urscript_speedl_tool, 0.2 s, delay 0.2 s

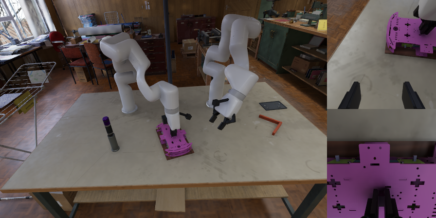R 5 648 730, 0 100 0, 27 0 -96, 8. L 230 554 676, -57 78 -26, -39 2 92, 60. Camera 724, -4 55 83, 100 8 0

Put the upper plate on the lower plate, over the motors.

speedl(in_tool([0.000, 0.001, 0.005, 0.00, 0.00, 0.00]), a=5) # right
rq_move(199) # right
speedl(in_tool([0.000, 0.000, 0.000, 0.00, 0.00, 0.00]), a=5) # left
rq_move(84) # left
